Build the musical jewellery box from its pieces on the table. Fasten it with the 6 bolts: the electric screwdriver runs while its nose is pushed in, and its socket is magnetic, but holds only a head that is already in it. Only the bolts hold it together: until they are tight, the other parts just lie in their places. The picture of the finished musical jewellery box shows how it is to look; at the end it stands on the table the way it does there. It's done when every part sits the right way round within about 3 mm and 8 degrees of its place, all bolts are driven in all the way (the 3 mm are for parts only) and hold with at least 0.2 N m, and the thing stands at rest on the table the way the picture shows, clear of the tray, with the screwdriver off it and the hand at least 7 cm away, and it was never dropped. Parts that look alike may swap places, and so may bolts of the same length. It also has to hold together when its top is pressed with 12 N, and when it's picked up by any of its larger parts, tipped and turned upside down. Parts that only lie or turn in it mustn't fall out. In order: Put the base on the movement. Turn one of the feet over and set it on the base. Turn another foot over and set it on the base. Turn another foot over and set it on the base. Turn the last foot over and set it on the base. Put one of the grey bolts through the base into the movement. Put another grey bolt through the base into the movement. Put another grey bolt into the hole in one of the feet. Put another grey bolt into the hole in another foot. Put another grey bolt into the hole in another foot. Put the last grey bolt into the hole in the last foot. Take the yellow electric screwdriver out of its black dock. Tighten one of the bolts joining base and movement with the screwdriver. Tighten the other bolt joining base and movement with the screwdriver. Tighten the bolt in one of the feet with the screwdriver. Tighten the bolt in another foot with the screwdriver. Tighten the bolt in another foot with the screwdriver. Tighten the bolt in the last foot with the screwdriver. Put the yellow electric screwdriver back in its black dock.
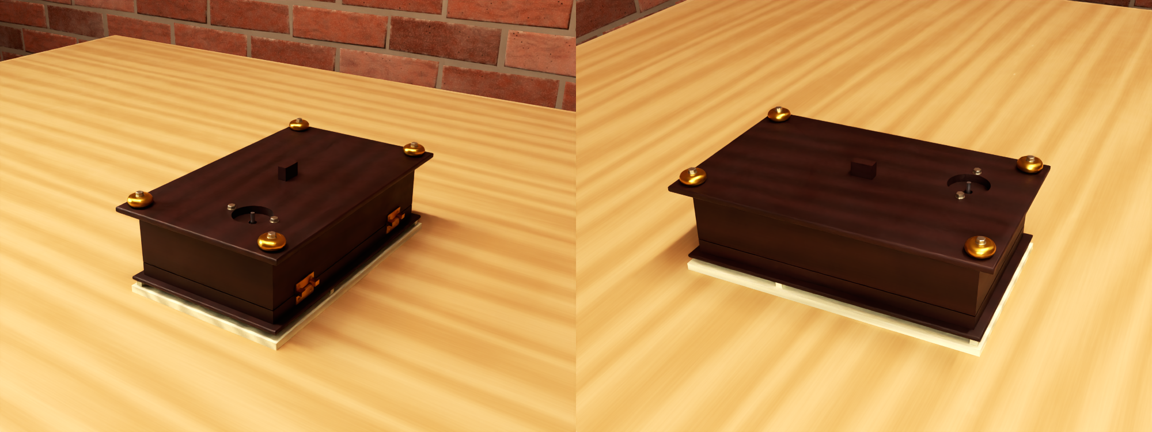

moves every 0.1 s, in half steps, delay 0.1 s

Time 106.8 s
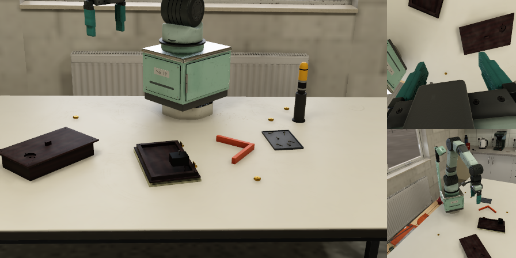C522 R439585639500600500432500426094e478495704

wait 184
R505506498500496500460
R514518493500490500460
R526532488500484500460
R537546482500476500500
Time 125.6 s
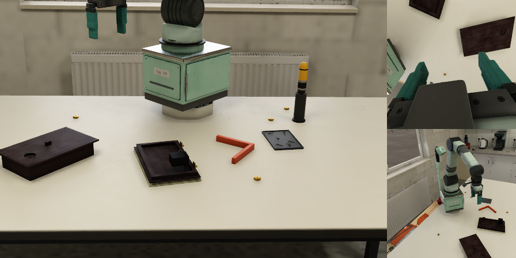C522 R441588638500600500436500423086e478495704

R545556479500470500465
R551564476500466500500
R552562474500464500500
R555566473500464500500
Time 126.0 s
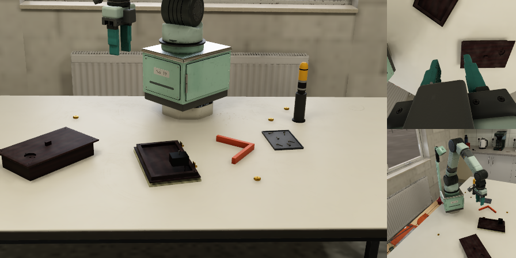C522 R451600634500600500454500411044e477497698

R553564472498464499500
R551568476500464500500
R551568476500464500500
R553570477500464500500
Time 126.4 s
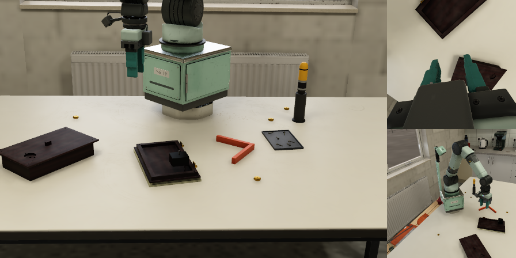C522 R462614628500600500479500402044e476501689

R553568477498464499500
R554568475498464499500
R554566475500464500500
R551566476500466500500
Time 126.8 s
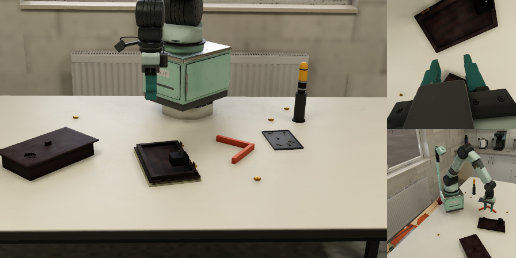C522 R473629623500600500506500400044e476507678

R546570478500468500500
R533570482498476499500
R519564489498486499500
R506548496
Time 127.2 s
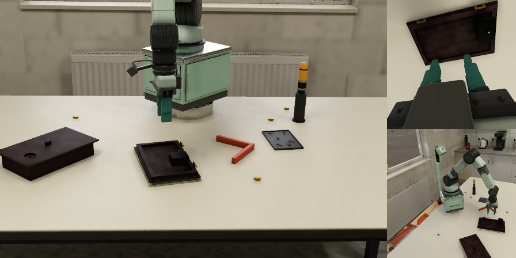C522 R481641619500600500525500403044e478516666

R500530500
R497514501
hold
hold
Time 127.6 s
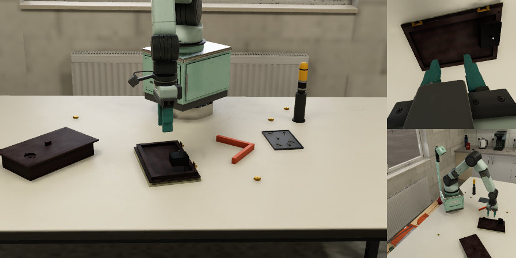C522 R482649619501600500527499404044e478521662

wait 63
R496492500500502500500
R488478501500504500500
R466474502500510500500
R434482504500520500500
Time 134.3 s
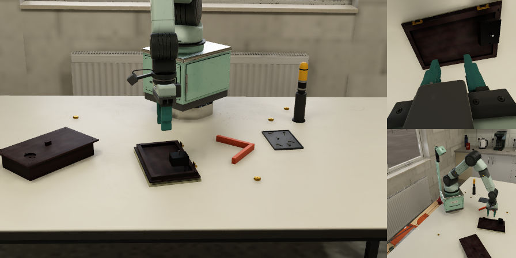C522 R481647619500600500525499403044e477519663

R409494505500530500500
R396496504500534500500
R394496500500534500500
R392496499500534500500
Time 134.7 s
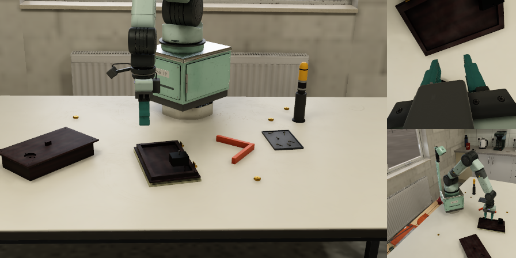C522 R464644620500600499507499400044e469519666

R395494501500532500500
R393494502500534500500
R395494501499534502500
R395494501501534503500
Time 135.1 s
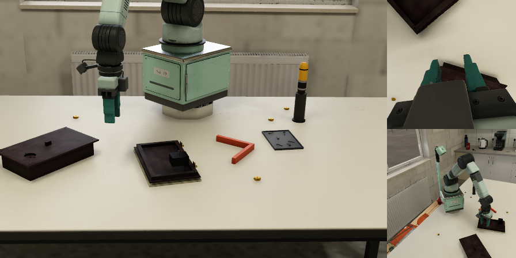C522 R442643620501600499483499402044e458521669

R395494501500534500500
R393496502500534500500
R393494502500534500500
R394492503500534500500
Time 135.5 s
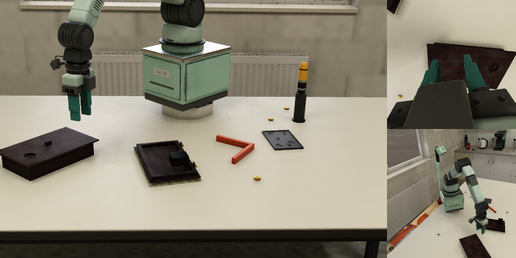C522 R419642620500600500458500409044e449526670

R403500504500532500500
R425524504499524502500
R448540502499516502500
R476542500
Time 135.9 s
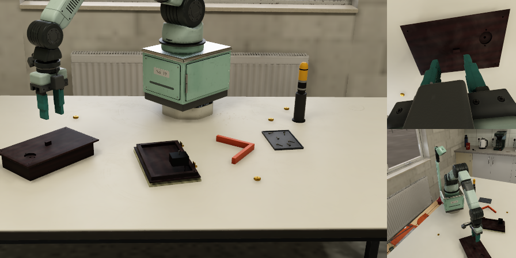C522 R399643621500600500440500420044e440534670

R494530499500502500500
R501516498
hold
hold
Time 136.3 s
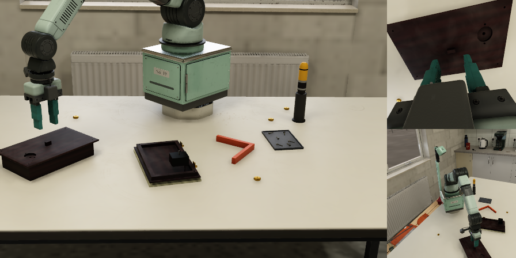C522 R396649621500600500437500423044e438539669

hold
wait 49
R500508500
R500522500
R500536500
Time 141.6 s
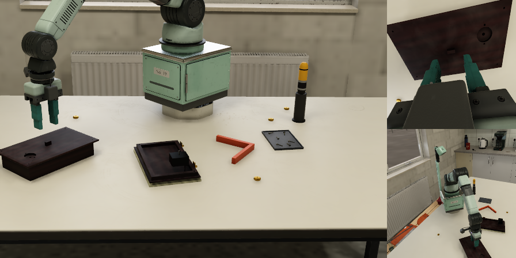C522 R396649621500600499437500422044e438539669

R500546500
R499546502
R501540503
R500530500
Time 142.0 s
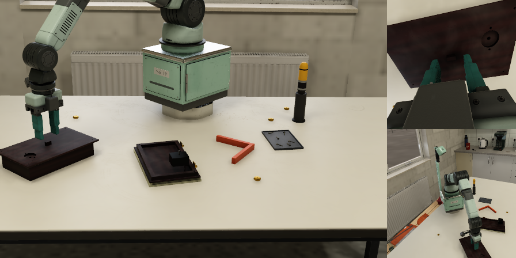C522 R396657621500600500437500422044e436545667

R501524498
R501516498
hold
R500504500
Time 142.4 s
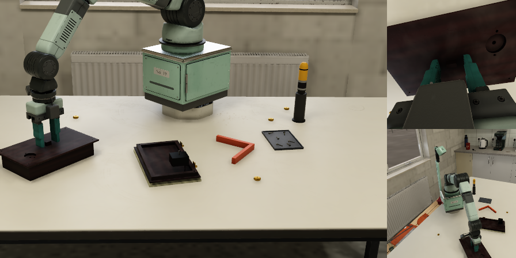C522 R397663621500600500437500422044e435548665

R500500500500500500460
R500500500500500500460
R500500500500500500460
R500500500500500500463
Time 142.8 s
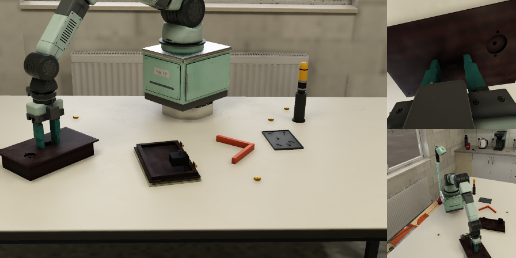C522 R397664621500600499437500422037e435548665

hold
hold
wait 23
R500490500
R500470500
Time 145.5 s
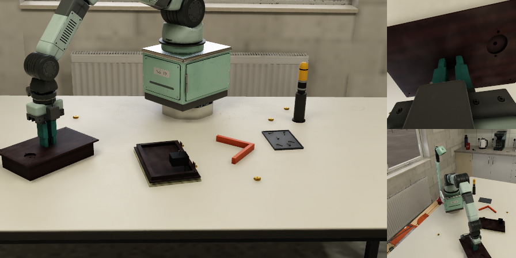C522 R397664621500600500437500422018e435548665

R505446498500496500500
R519426498500492500500
R539420497500488500500
R559418497500482500500
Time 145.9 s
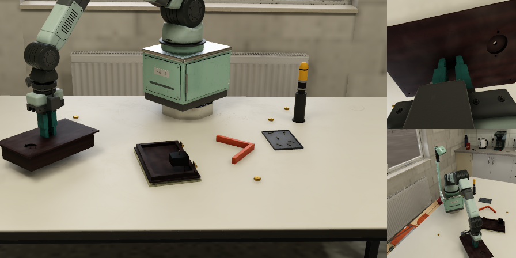C522 R398655621500600500439500421018e437541667

R577426497500474500500
R591438495500470500500
R600454495500468500500
R605468493500468500500
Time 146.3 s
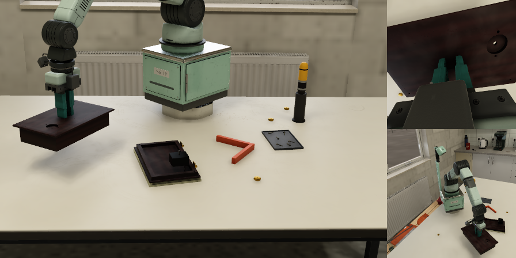C522 R413640620500600499453499411018e447527671

R608478492500468500500
R610488493500466500500
R612494493501464498500
R606498495501466498500
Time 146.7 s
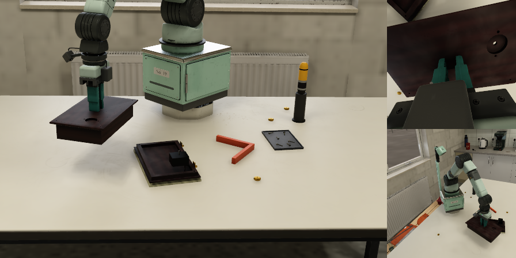C522 R437635618500600499477499403018e458518672

R611498495500464500500
R607502498500466500500
R613504496500466500500
R611510495500466500500
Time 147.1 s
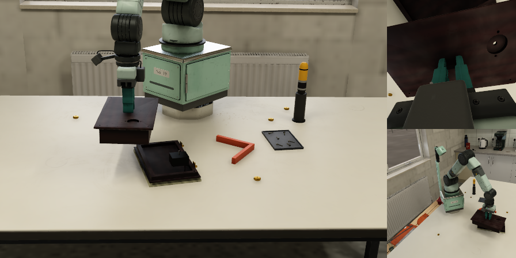C522 R459636618500600499502499400018e468515671

R602520495502468501500
R574538498501476503500
R549550499498484504500
R522554500498494504500
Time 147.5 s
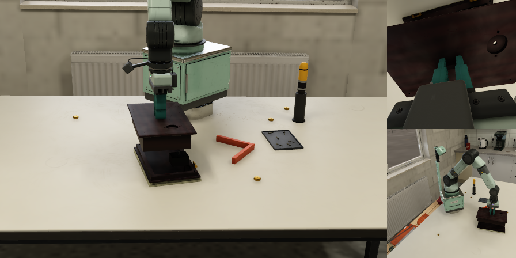C522 R480641617499600500524500403018e477517666

R507548499498498504500
R498538499
R498524499
R500510500
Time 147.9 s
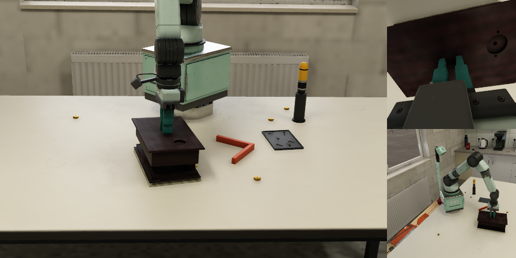C522 R483650617497600498527499404018e481523659

hold
hold
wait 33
R498500499
hold
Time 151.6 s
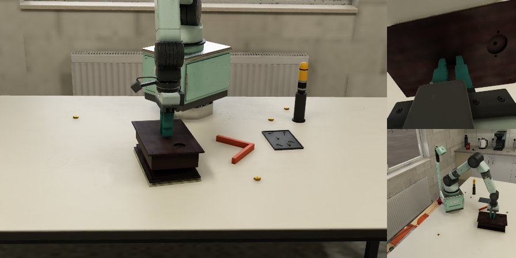C522 R483653617497600498527499404018e481524659

R499500502
R501502503
R501504503
R500504500
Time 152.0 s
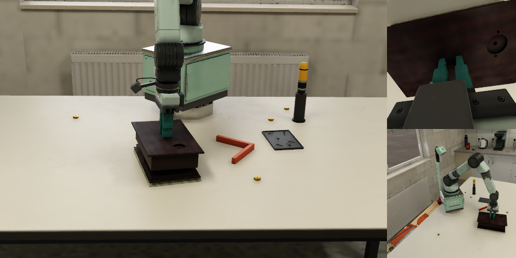C522 R482654617497600498527499404018e481524658

R500504500
R500504500
R500504500501500498500
R500504500502500496500
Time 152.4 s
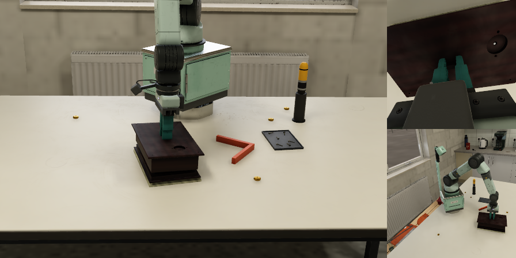C522 R483655617497600498527499404018e481525657

R500502500502500496500
R498502499502500496500
R498504499
R500504500
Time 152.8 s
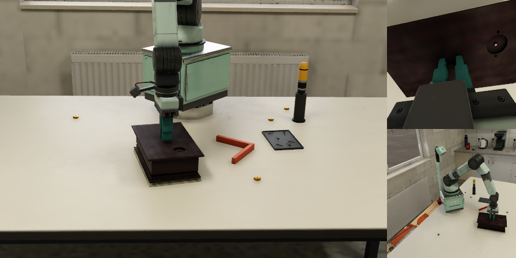C522 R482656617499600500527500404018e478527657

R503504499
hold
hold
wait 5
R500504500501500498526
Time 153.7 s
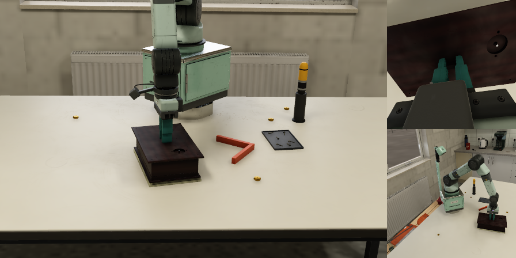C522 R482657617499600500527500404018e478527656

hold
hold
hold
hold
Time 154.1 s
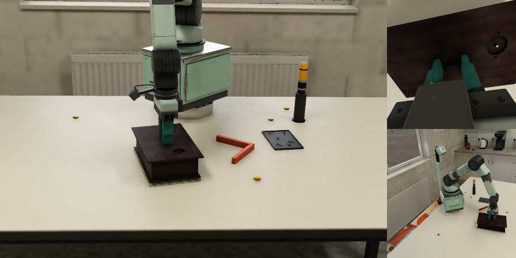C522 R483658617500600500527500404036e477528656

hold
R500496500
R500486500
R501474503
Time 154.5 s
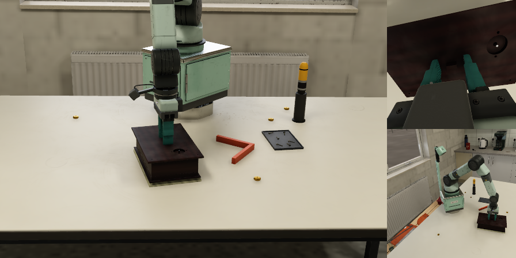C522 R483657617500600500527500404044e477528656

R498466508
R497466512
R497472512
R499480506
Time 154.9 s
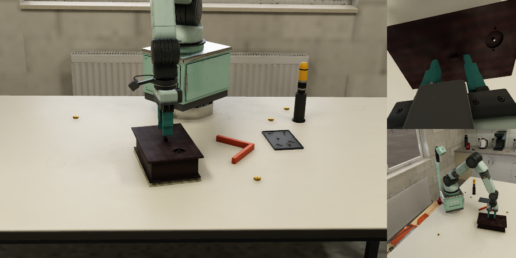C522 R482651618500600500527500404044e477523660

R501490503
hold
hold
hold
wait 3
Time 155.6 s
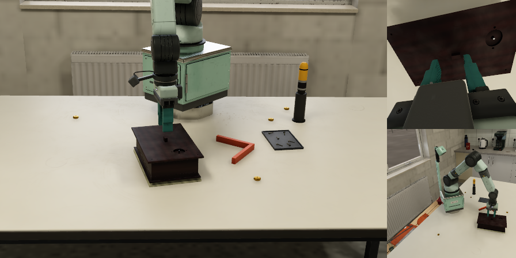C522 R482649619500600500527500404044e477521662

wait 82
R503496499
R508484497
R524480492498498499488
R555496482498496499500
R579514473500494500500
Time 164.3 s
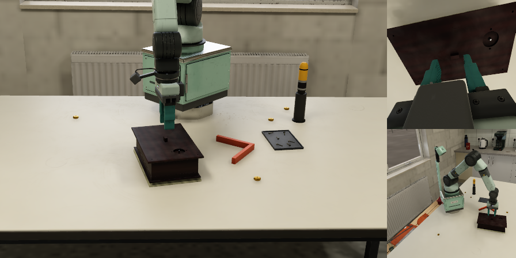C522 R484646618500600500528500404044e478519663

R592522471500492500500
R590522470500492500500
R592522471500492500500
R594524470500492500500
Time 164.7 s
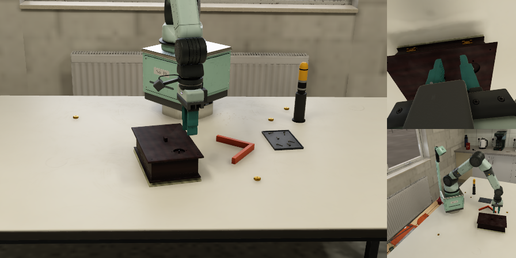C522 R500649614501600500532499405032e488524657

R592524471500490500500
R592524471500490500500
R593524467498492499500
R592524466498492499500
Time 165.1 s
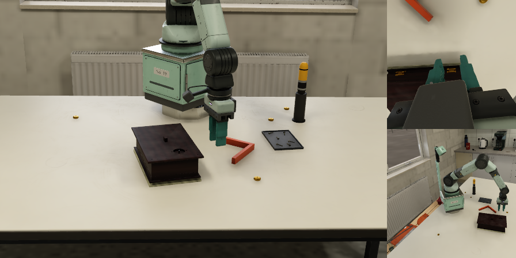C522 R522655606500600500539500408032e500532652

R594526465500492500500
R585526470500492500500
R574530475498492499500
R556534480
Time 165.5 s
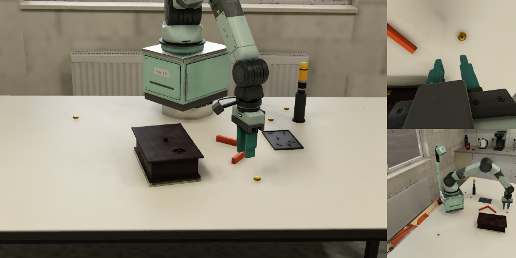C522 R541660599500600500544500410032e512543648

R529534490500498500500
R508528497
R500516500
hold
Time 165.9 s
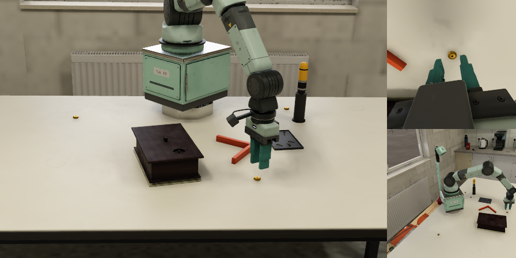C522 R548666597500600500546500411032e517551646

hold
hold
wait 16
R500500500497500507500
R500502500493500514500
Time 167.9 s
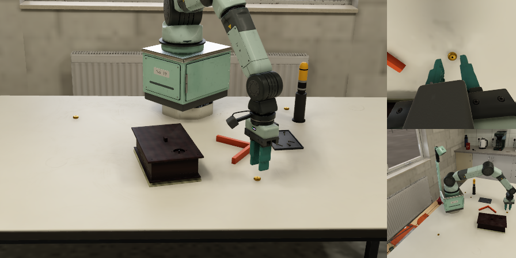C522 R548668597500600500546500411032e517552645

R500502500488500521500
R498504499485500526500
R498504499484500530500
R498504499482500533500
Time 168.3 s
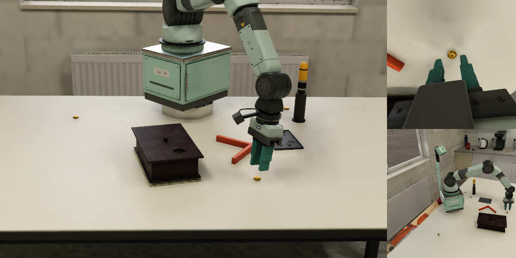C522 R548668597487599493546500411032e527551649

R500504500481500535500
R501504498482500533500
R500504500483500536500
R501504498481500535500
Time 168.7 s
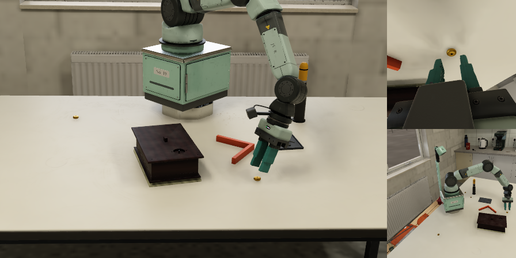C522 R548669597466592482546499411032e543556657

R502506501481500535500
R500504500481500535500
R500504500482500533500
R500506500482500533500
